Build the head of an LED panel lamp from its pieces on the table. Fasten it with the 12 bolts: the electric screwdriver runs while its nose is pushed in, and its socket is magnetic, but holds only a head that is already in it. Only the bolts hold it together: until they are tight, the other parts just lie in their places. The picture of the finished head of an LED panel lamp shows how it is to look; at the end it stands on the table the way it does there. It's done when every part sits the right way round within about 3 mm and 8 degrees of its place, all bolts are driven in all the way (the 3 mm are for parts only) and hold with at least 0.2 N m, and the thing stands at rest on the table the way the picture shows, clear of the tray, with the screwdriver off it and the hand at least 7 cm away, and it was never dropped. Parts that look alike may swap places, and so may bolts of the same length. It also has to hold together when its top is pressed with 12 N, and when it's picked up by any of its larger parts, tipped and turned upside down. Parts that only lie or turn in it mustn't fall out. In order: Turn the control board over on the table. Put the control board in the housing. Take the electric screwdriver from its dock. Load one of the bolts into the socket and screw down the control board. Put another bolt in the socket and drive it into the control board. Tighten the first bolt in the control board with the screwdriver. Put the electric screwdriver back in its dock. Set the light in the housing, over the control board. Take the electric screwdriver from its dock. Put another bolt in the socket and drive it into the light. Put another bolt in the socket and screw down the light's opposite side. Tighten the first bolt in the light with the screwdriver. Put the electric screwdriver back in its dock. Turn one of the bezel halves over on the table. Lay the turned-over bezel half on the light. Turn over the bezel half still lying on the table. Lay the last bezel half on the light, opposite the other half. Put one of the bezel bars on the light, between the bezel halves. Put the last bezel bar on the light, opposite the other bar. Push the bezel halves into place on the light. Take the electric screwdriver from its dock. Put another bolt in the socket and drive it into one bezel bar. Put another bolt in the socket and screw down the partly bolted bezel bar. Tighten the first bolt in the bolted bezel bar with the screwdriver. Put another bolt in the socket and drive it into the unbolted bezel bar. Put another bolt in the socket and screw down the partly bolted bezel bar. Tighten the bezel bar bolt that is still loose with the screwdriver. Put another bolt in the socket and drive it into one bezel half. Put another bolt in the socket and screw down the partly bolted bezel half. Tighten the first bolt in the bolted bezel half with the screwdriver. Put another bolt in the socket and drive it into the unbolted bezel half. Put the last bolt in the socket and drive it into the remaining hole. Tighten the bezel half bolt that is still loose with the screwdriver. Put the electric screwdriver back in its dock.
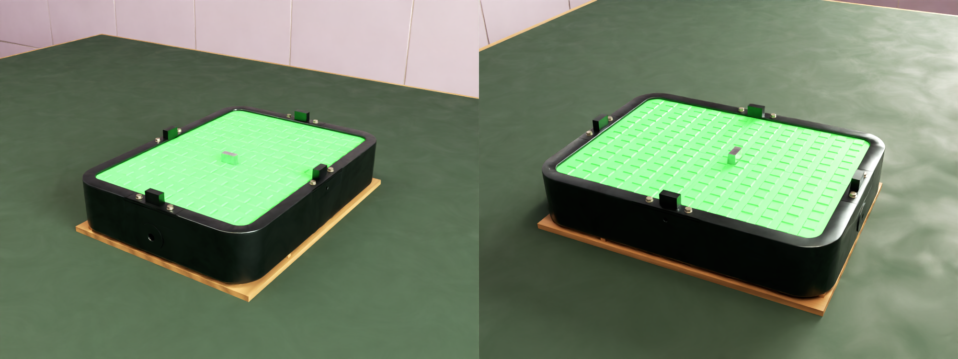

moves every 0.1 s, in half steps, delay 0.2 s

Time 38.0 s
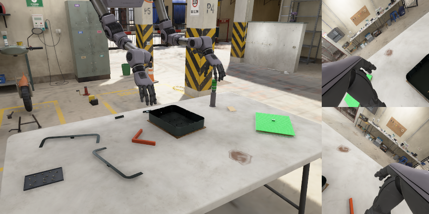C522 R477598525500600500550500413096t515488623i526605624m505606625r484606622l460602603e424523610 L569589598500600500450500587096t515512623i526395624m505394625r484394622l460398603e504534680

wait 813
Lr501508501l500501501
Lr503538496l504520506
Lr505562470l511551497
Lr504551450l512560470
Lr501524456l507538452
Ll502512465
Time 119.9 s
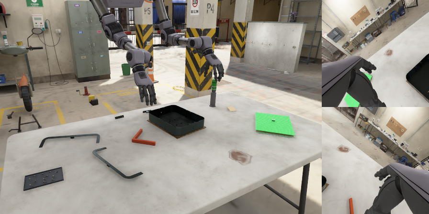C522 R477598525500600500550500413096t515488623i526605624m505606625r484606622l460602603e424523610 L569589598500600500450500587096t515512623i526395624m505394625r489449603l469439606e504534680

Lr500501493l500500486
Lr500499495l500500496
Ll500499497
hold
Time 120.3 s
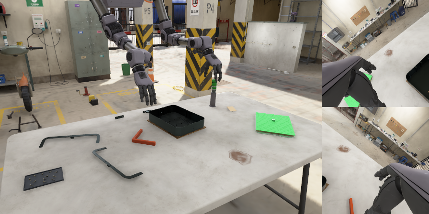C522 R477598525500600500550500413096t515488623i526605624m505606625r484606622l460602603e424523610 L569589598500600500450500587096t515512623i526395624m505394625r489461569l473463562e504534680

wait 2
Lt500498501i500501501m500502500
R498500500 L495500503500504500500t500495502i500502501r500500499l500500499
L490500506500506500500t500489503i500505502m500506501r500500497l500500497
R498500501 L493502504t500501500i500499500m500501500r500501500l500500499
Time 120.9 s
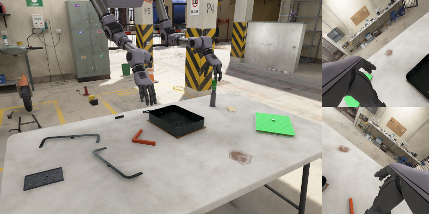C522 R477598525500600500550500413096t515488623i526605624m505606625r484606622l460602603e424523610 L569589598500600500451500587096t515511623i526396625m505395625r489460566l473462560e504534681

L498500501500502500500t500504499m500499500r500500501l500500501
R500498500 Li500497499
hold
hold
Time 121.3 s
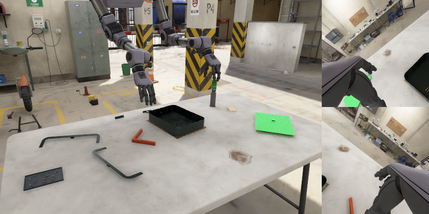C522 R477598525500600500550500413096t515488623i526605624m505606625r484606622l460602603e424524610 L568590599500600500453500588096t515510624i526397625m505396626r489460566l473462559e504534682

hold
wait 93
R495500497 Lt500499501i500499500
R483500494
R466500488
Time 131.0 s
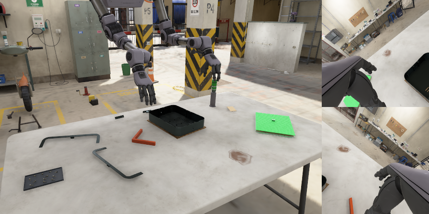C522 R477598525500600500550500413096t515488623i526605624m505606625r484606622l460602603e423524610 L568589599500600500453500588096t515511623i526397625m505396626r489460566l473462559e504534682

R447500481
R430500473 L498502500500502500500t500498501
R421500470 L493502502500504500500t500499501i500501501m500502500
R421494477 L486502509500508500500t500498500i500503500
